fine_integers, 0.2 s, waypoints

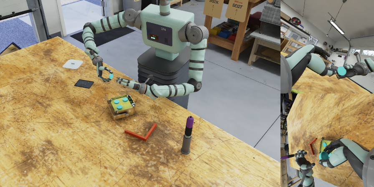R 495 -99 196, -7 100 -6, 56 -1 -83, 26, tips 13 20 104, 20 59 105, 6 59 105. L 500 -11 206, 0 -100 1, -87 0 -50, 43, tips 13 -11 105, 20 -67 106, 6 -67 105. Base. Camera 1424 748 1026, -65 -45 -61, -56 83 0
49465,-9928,19596,-15555,-5291,-3972,2628,1308,1977,10448,1988,5850,10525,588,5879,10538,49972,-1075,20599,9087,-15792,15844,4313,1255,-1142,10464,1990,-6694,10585,558,-6736,10531,0,0,0

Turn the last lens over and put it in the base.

49891,-8396,20506,-15338,-4275,-4101,1179,1380,3156,10163,1918,5360,10424,555,5318,10388,49971,-1075,20594,9081,-15791,15851,4342,1268,-1116,10466,1988,-6709,10586,555,-6743,10531,3,16,0
